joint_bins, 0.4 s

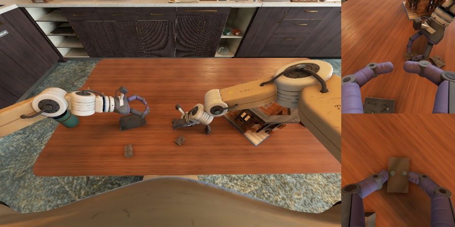R joints 85 12 -122 95 -31 -26 -152, 426 -38 17, 35 35 -87, 71 -70 0, 27, tips 0 -22 145, 0 22 145. L joints 53 54 -66 117 -33 -5 157, 421 104 178, 36 -79 -50, -91 -42 0, 14, tips 0 16 130, 0 -15 130. Torso joints 488. Base. Head 0 55. Camera 95 1 586, 57 0 -82, 0 -100 0

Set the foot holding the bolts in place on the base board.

143 133 135 143 113 132 140 24 128 128 128 128 128 128 128 128 128 128 128 128 128 29 128 128 128 128 128 128 128 128 128 128 128 128
